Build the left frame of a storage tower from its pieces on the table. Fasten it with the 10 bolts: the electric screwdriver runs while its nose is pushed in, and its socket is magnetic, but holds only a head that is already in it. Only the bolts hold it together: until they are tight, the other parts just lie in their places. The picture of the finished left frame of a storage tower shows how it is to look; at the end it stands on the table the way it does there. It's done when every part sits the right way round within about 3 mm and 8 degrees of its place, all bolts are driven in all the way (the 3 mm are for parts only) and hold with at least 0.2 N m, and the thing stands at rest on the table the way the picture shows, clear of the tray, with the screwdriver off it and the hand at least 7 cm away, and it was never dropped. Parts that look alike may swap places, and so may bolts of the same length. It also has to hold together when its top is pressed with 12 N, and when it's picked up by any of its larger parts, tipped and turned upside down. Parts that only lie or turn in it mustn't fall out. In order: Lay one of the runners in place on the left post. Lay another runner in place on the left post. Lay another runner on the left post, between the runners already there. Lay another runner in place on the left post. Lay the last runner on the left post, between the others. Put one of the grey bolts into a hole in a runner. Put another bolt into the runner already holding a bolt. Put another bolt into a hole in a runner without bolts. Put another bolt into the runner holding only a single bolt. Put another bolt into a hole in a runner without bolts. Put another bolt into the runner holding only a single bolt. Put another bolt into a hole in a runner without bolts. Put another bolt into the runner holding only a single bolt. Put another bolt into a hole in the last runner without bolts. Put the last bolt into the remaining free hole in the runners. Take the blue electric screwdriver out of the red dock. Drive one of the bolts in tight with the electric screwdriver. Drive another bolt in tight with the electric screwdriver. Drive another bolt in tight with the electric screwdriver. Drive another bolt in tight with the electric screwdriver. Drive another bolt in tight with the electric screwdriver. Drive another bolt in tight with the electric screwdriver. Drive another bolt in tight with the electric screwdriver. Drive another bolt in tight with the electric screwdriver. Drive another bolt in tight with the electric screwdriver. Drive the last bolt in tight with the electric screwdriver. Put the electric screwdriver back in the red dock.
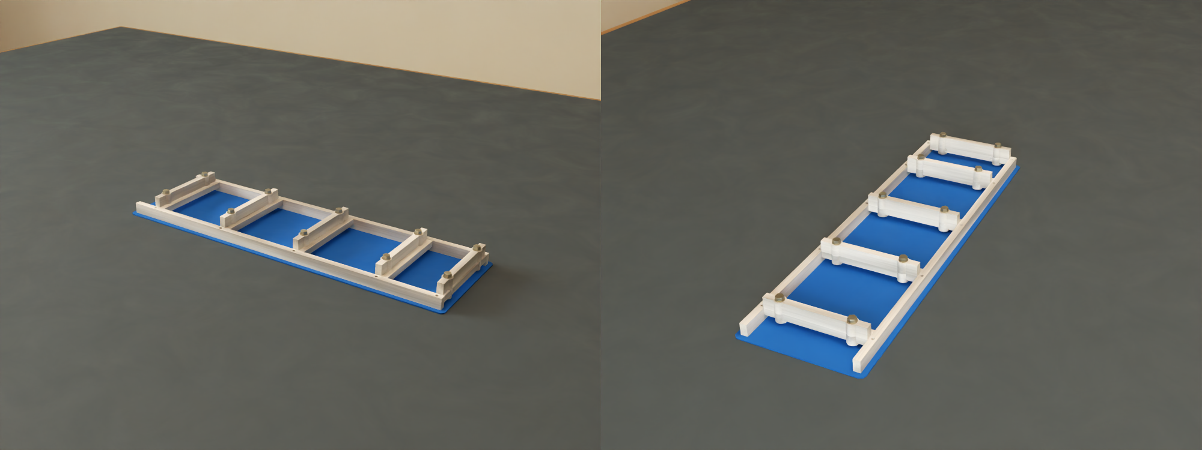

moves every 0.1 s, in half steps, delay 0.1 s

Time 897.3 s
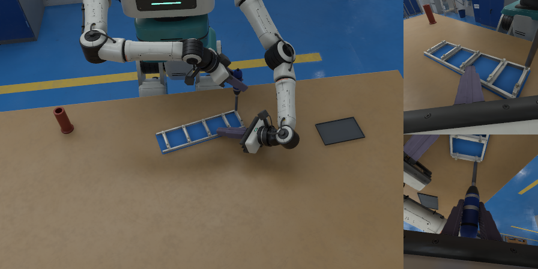C551 R516753504559577522466500594030e402700499 L494785479420540544548500588000e549737521

R500500498
R502500500
R504502502
hold
R498500500
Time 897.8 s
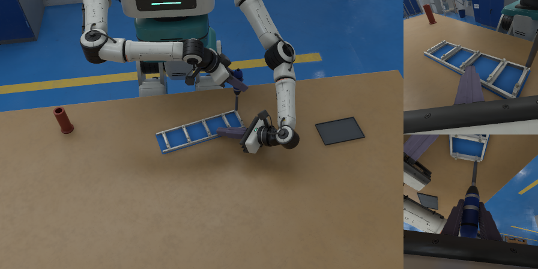C551 R517754504559577522465500594030e402700499 L494785479420540544548500588000e549737521

R496500498
hold
hold
R502502498
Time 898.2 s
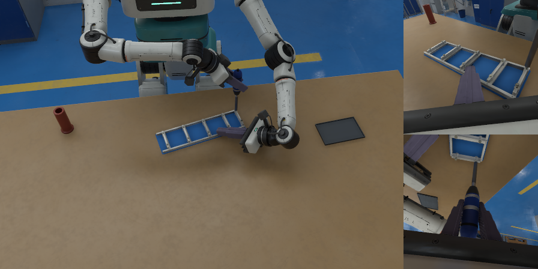C551 R516754504559577522466500594030e402701499 L494785479420540544548500588000e549737521

hold
hold
hold
hold
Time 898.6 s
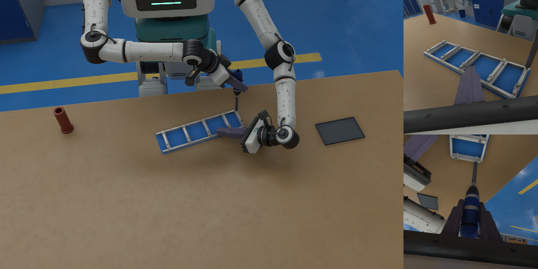C551 R517754504559577522466499594030e402701499 L494785479420540544548500588000e549737521

hold
hold
hold
hold
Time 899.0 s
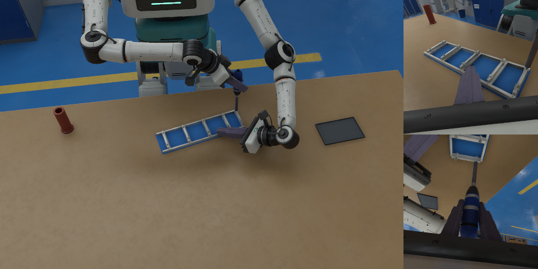C551 R517754504559577522466499594030e402701499 L494785479420540544548500588000e549737521

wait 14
R500500500
R500502500
R500504500
R500508500
R502512500
hold
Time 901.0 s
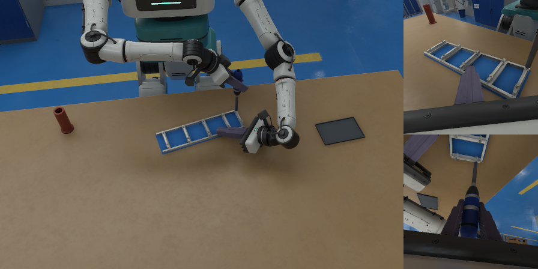C551 R517754504559577522466500594030e402701499 L494785479420540544548500588000e549737521

R500510500
R500512502
hold
R502512500
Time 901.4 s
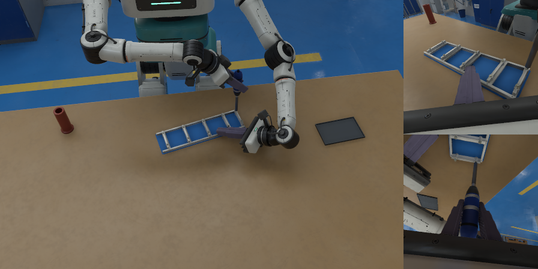C551 R517755504559578522466500594030e402701499 L494785479420540544548500588000e549737521

R500510500
R500510500
hold
R500510500
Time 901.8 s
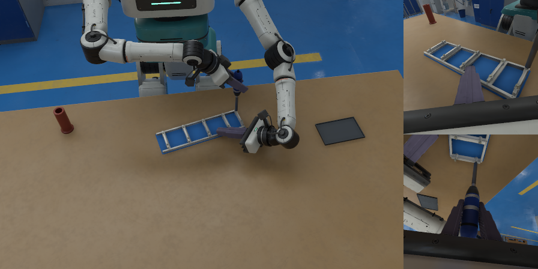C551 R517755504559577522466500594030e402701499 L494785479420540544548500588000e549737521

hold
hold
R500510498
hold
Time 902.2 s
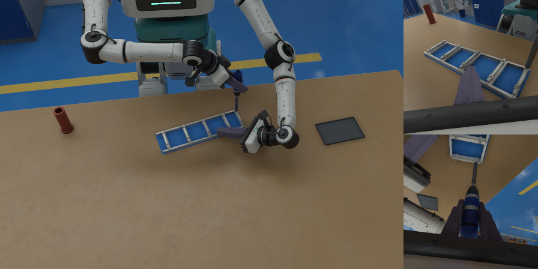C551 R517755504559577522466500594030e402701499 L494785479420540544548500588000e549737521

R500510500
R500512502
hold
hold
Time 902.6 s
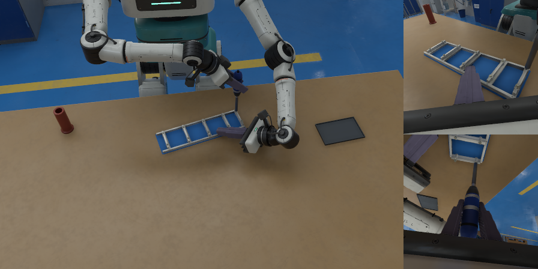C551 R517756504559577522466500594030e402701499 L494785479420540544548500588000e549737521

hold
hold
R500512500
hold
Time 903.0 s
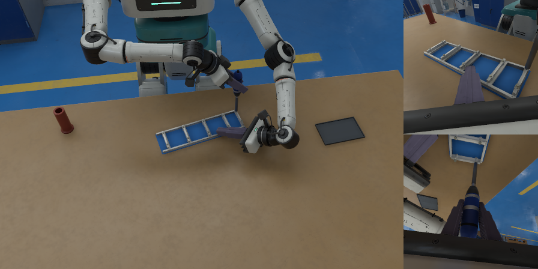C551 R517756504559577522466500594030e402701499 L494785479420540544548500588000e549737521

hold
hold
hold
hold
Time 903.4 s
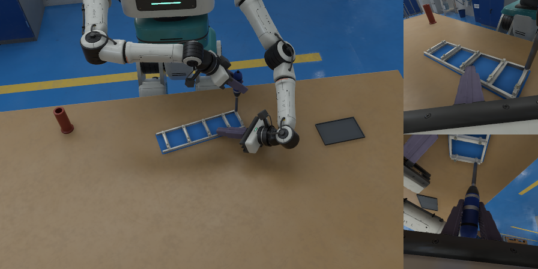C551 R517756504559577522466500594030e402702499 L494785479420540544548500588000e549737521

hold
R500512500
hold
R500512500
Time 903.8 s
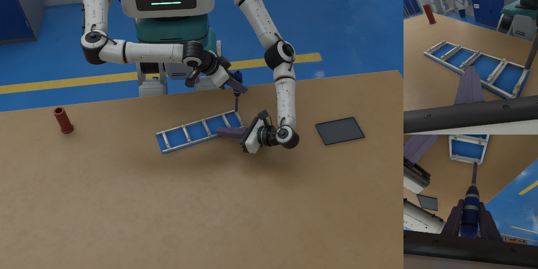C551 R517756504559577522466500594030e402702499 L494785479420540544548500588000e549737521

R502512500
hold
R500510500
hold
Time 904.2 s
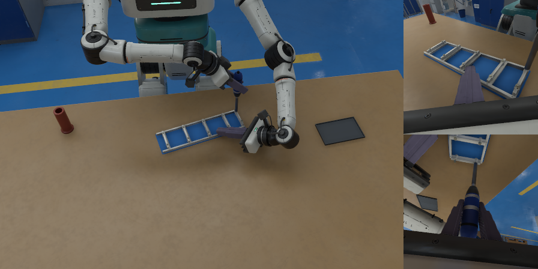C551 R517756504559578522466500594030e403702499 L494785479420540544548500588000e549737521

hold
hold
R502512500
hold
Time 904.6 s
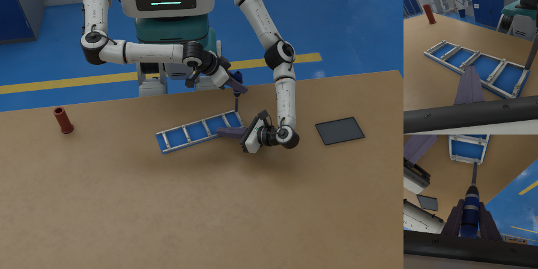C551 R517756504559577522466500594030e402702499 L494785479420540544548500588000e549737521

hold
hold
R500512500
hold
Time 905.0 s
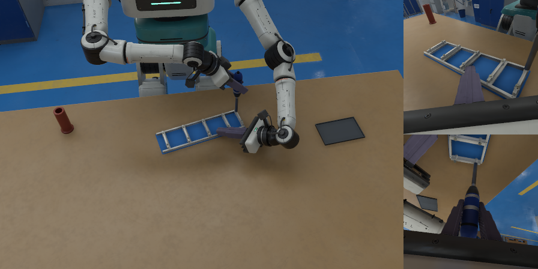C551 R517757504559578522466500594030e403702499 L494785479420540544548500588000e549737521

hold
hold
hold
hold
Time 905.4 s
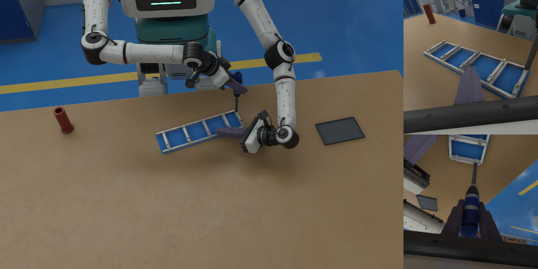C551 R517757504559577522465500594030e402702499 L494785479420540544548500588000e549737521

R500512500
hold
hold
hold
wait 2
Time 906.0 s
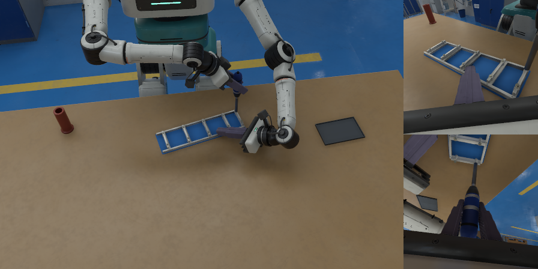C551 R517757504559577522466500594030e402702499 L494785479420540544548500588000e549737521

hold
hold
hold
hold
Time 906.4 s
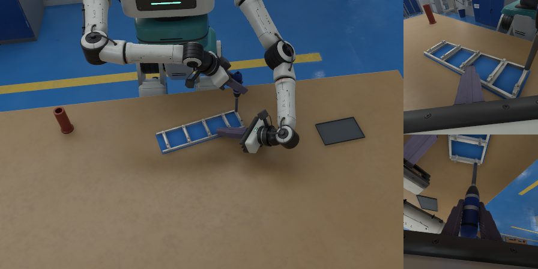C551 R517757504559577522466500594030e402702499 L494785479420540544548500588000e549737521

hold
hold
hold
hold
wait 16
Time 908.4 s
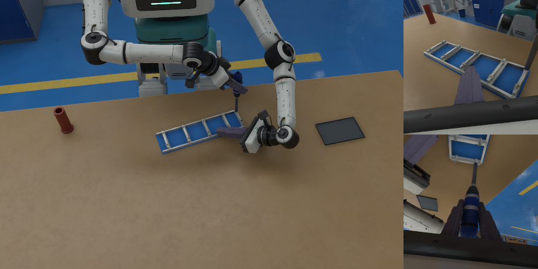C551 R517757504559577522466500594030e402702499 L494785479420540544548500588000e549737521

hold
hold
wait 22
R500508500
R500500498
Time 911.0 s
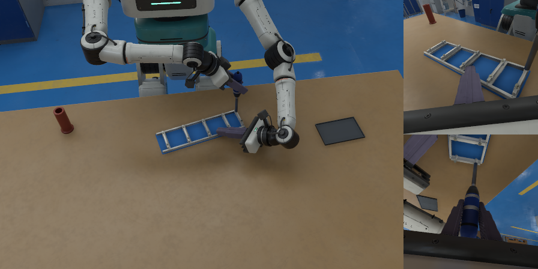C551 R517757504559577522466500594030e402702499 L494785479420540544548500588000e549737521

R500488498
R500480498
R500476498
R503482492
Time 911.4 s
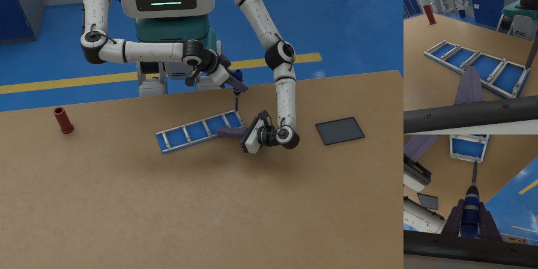C551 R517753504559577522466500594030e402701499 L494785479420540544548500588000e549737521

R509490475
R515494458
R516498450
R516502452
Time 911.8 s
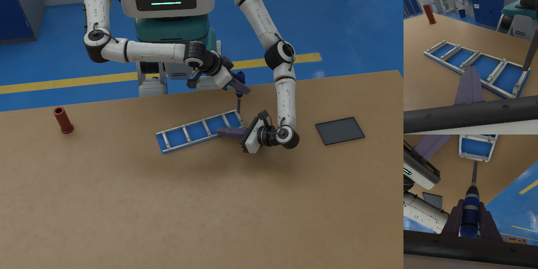C551 R519751496559577523465499594030e407701500 L494785479420540544548500588000e549737521

R510506467
R506506485
R503504494
R500504498
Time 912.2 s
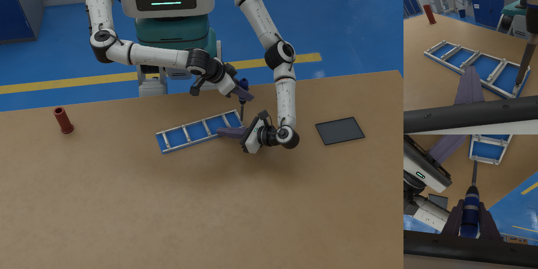C551 R521753491559577522465499594030e410702500 L494785479420540544548500588000e549737521

hold
R498502500
R500502498
hold
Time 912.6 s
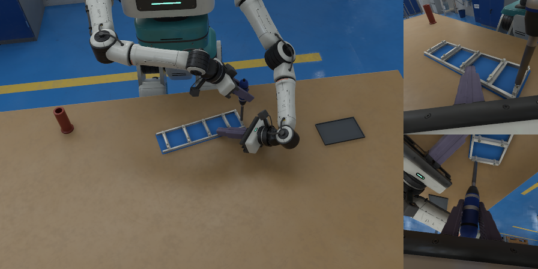C551 R521753492559577522466500594030e409702500 L494785479420540544548500588000e549737521

R500502500
hold
R500502500
hold
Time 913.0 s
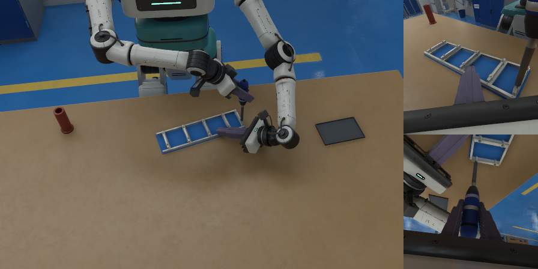C551 R521754491560577522466500594030e409702500 L494785479420540544548500588000e549737521

R500502502
R498502502
R498502500
R498500498
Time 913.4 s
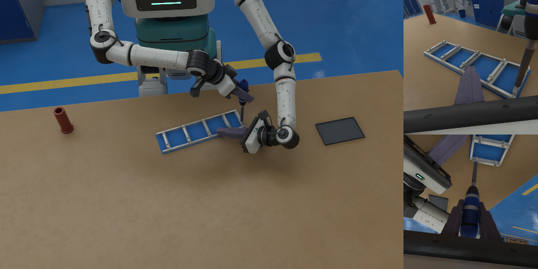C551 R521754492560577522466501594030e409702500 L494785479420540544548500588000e549737521

hold
hold
R500500500
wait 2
R500502498
hold
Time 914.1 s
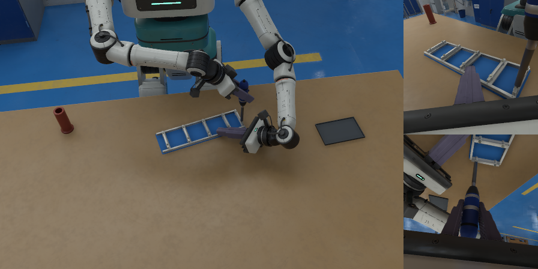C551 R521754491560577522466500594030e409702500 L494785479420540544548500588000e549737521

hold
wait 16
R500504500
R502506500
R502510500
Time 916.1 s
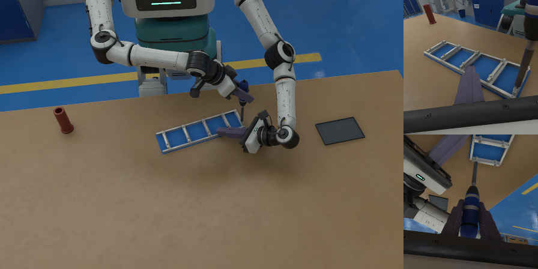C551 R521754491560577522466500594030e410703500 L494785479420540544548500588000e549737521

R502512502
R500510500
R500510500
hold
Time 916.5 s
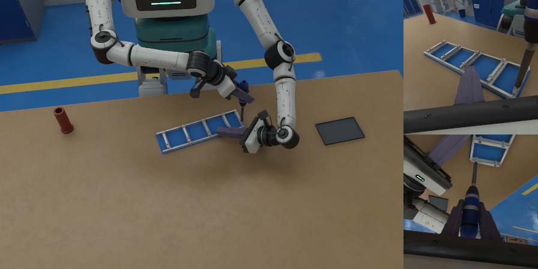C551 R521755491560577522466500594030e410703500 L494785479420540544548500588000e549737521

R502510500
hold
hold
R502510500
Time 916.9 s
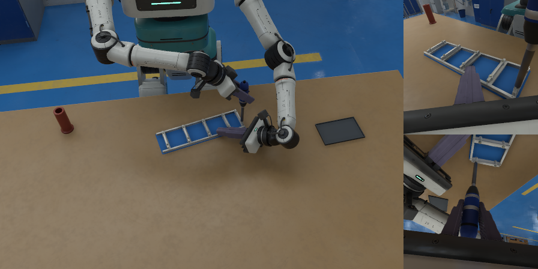C551 R521755491560577522466500594030e410703500 L494785479420540544548500588000e549737521

hold
R502510502
hold
hold
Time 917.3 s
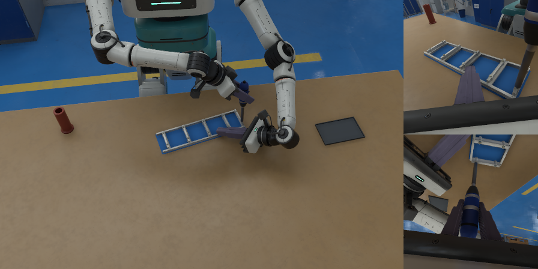C551 R521755491560577522466500594030e410703500 L494785479420540544548500588000e549737521

R500510500
R500512500
hold
R502510500
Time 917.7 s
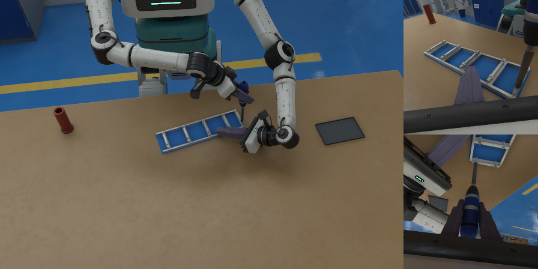C551 R521756491560577522466500594030e410703500 L494785479420540544548500588000e549737521

hold
hold
R500510502
R502510502
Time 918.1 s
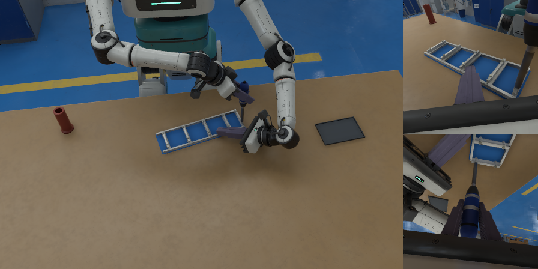C551 R521756491560577522466500594030e410703501 L494785479420540544548500588000e549737521

hold
hold
R502512500
hold
